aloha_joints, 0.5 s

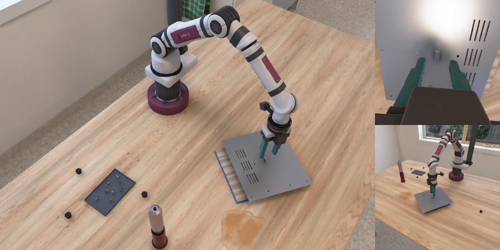R joints 4 46 83 -17 60 15, 472 -33 84, 0 0 -100, -58 -82 0, 38. Camera 638 -694 986, -39 50 -77, 78 62 1
[0.066, 0.799, 1.444, -0.292, 1.054, 0.266, 0.47]

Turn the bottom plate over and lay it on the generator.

[0.067, 0.867, 1.459, -0.260, 0.949, 0.296, 0.47]
